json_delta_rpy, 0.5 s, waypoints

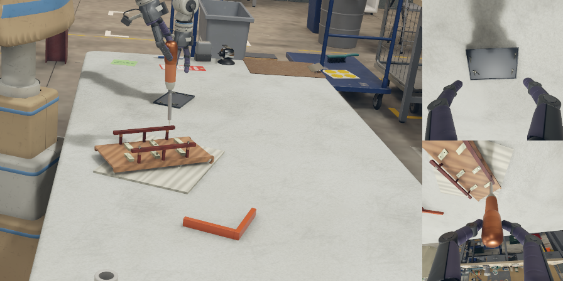R 485 -49 278, 46 10 -88, -14 99 4, 29, tips 0 -24 145, 0 21 146. L 389 384 100, 0 0 -100, 6 100 0, 114, tips 0 65 146, 0 -65 147. Base. Camera 1027 -1787 739, -21 91 -36, 96 26 9

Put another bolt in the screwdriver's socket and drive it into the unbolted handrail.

{"right": {"position": {"x": -4.2, "y": 0.0, "z": -4.0}, "rotation": {"roll": -0.1, "pitch": 0.1, "yaw": 0.0}, "grip": 0.11, "thumb": {"thumb_x": 0.0, "thumb_y": 23.9, "thumb_z": -10.0}, "index": {"index_x": 0.0, "index_y": -34.0, "index_z": -16.0}}, "left": {"position": {"x": 0.0, "y": 0.0, "z": 0.1}, "thumb": {"thumb_x": 0.0, "thumb_y": -0.1, "thumb_z": 0.0}, "index": {"index_x": 0.0, "index_y": 0.3, "index_z": -0.1}}, "base": {"forward": 0.0, "left": 0.1, "turn_left": 0.0}}
